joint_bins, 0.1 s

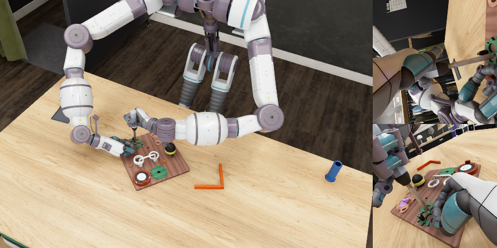R joints 89 38 -111 69 -22 65 127, 590 -116 778, -75 32 -58, 39 92 0, 0, tips 25 51 132, 28 65 135, 9 54 84. L joints 64 32 -67 99 -57 42 33, 605 -162 921, 46 -82 -34, 85 52 -11, 0, tips 84 -118 98, 31 -42 82, 7 -44 70. Torso joints 504. Base. Camera 1550 543 2149, -64 -26 -72, -43 90 5

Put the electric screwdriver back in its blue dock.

128 128 128 128 128 128 128 0 128 128 128 128 128 128 128 128 128 128 128 128 128 128 128 128 0 128 128 128 128 128 128 128 128 128 128 128 128 128
